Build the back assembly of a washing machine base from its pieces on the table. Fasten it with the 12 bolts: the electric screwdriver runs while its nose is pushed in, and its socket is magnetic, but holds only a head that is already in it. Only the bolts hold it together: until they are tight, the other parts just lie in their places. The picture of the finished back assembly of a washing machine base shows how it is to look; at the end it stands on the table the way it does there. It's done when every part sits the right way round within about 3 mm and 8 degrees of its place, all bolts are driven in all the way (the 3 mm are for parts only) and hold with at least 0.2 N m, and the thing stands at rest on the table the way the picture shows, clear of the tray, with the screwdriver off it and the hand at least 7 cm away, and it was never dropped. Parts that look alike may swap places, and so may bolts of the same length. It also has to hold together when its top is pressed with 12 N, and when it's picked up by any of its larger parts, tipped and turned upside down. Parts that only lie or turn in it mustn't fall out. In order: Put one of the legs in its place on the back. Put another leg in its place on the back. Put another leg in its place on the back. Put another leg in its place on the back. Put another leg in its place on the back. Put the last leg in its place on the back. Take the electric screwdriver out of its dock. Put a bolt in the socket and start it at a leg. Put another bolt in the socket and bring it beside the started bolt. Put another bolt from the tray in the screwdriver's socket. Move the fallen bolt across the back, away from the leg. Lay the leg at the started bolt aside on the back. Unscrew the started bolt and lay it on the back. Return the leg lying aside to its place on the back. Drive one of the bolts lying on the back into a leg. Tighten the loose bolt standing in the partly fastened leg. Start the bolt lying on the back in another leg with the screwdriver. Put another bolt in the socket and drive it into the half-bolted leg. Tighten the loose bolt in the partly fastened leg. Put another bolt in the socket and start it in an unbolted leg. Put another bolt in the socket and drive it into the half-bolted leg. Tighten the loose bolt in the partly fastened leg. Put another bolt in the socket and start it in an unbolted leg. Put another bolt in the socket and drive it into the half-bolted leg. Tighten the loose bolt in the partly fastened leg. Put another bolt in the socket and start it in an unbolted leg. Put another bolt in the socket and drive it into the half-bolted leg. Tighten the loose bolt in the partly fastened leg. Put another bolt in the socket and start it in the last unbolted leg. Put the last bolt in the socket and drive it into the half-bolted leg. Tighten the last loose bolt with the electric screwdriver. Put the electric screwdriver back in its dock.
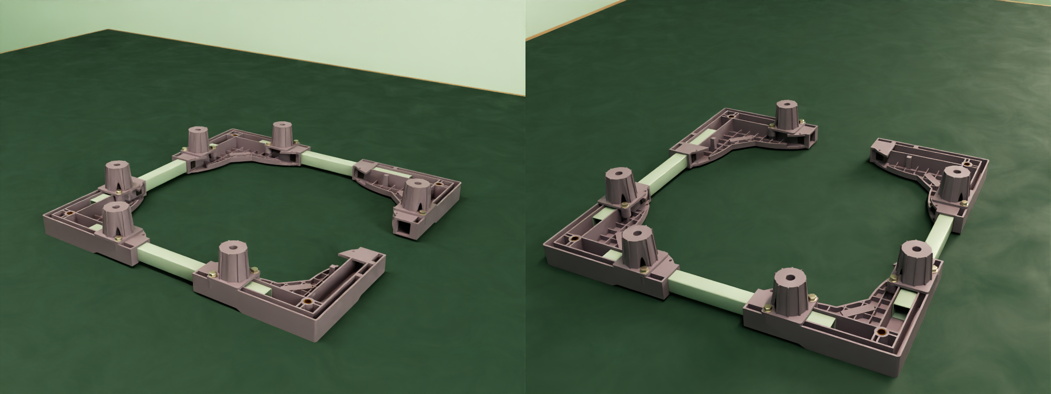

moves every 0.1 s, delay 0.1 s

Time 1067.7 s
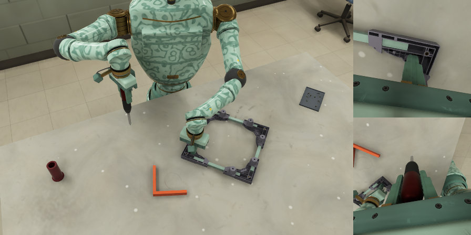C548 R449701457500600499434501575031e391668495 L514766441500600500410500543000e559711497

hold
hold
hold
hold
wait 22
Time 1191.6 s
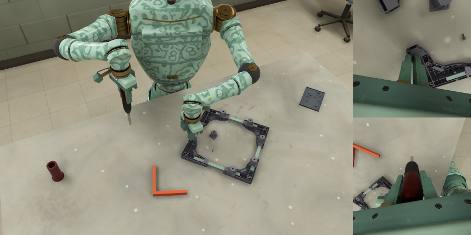C548 R449701457500600499434501575031e391668495 L512763457500600500553500415006e573703497

L500499500500454501500
L500499500500454501500
L500499500500454500500
L500499500500455500500
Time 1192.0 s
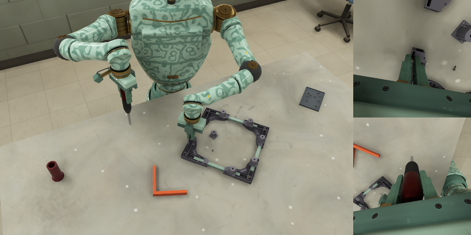C548 R449701457500600499434501575031e391668495 L512763457499600500595501470006e573700497

L500499501500454500500
L500499501500454500500
L500499501500455500500
L500499501500455500500
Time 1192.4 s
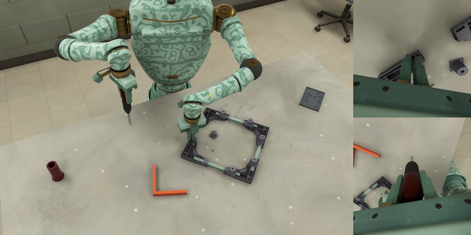C548 R449701457500600499434501575031e391668495 L513763457500600500592500538006e573696496

L500499501500468500500
L500499501500487500500
hold
L500498500
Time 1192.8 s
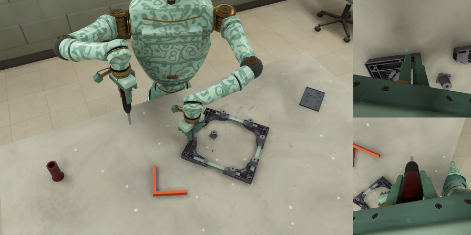C548 R449701457500600499434501575031e391668495 L513763458500600500572500569006e573693495

hold
L500497501
hold
hold
